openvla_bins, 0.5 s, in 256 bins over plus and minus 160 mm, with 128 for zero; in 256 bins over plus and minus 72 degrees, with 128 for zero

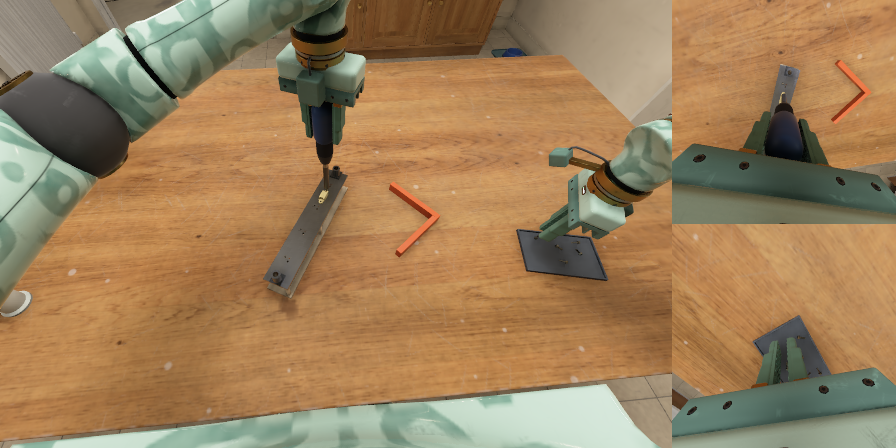R 401 13 531, -11 53 84, 43 -74 52, 11. L -20 -152 465, 0 54 84, 93 30 -20, 37. Base. Camera 516, 0 -54 -84

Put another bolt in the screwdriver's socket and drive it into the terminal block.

171 147 143 126 144 134 25 128 128 128 128 128 128 62 128 128 128
